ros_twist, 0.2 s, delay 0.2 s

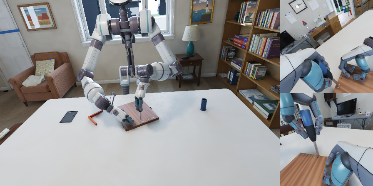R 653 43 31, -32 56 -76, 87 50 0, 0, tips 24 43 133, 27 73 136, 9 54 93. L 669 119 157, 2 -4 -100, -98 17 -3, 21, tips 22 -37 153, 33 -80 155, 9 -75 153. Base. Camera 1546 199 760, -87 -7 -49, -4 100 -9

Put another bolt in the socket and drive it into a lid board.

right_twist: {linear: {x: 0.000, y: 0.000, z: 0.000}, angular: {x: 0.00, y: 0.00, z: 0.00}}
right_gripper: {position: 0.000}
right_thumb: {thumb_x: 0.000, thumb_y: 0.000, thumb_z: 0.000}
right_index: {index_x: 0.000, index_y: 0.000, index_z: 0.000}
right_middle: {middle_x: 0.000, middle_y: 0.000, middle_z: 0.000}
left_twist: {linear: {x: 0.000, y: 0.000, z: 0.000}, angular: {x: 0.00, y: 0.00, z: 0.00}}
left_gripper: {position: 0.005}
left_thumb: {thumb_x: 0.000, thumb_y: 0.000, thumb_z: 0.000}
left_index: {index_x: 0.000, index_y: 0.000, index_z: 0.000}
left_middle: {middle_x: 0.000, middle_y: -0.005, middle_z: 0.000}
cmd_vel: {linear: {x: 0.000, y: 0.000}, angular: {z: 0.00}}
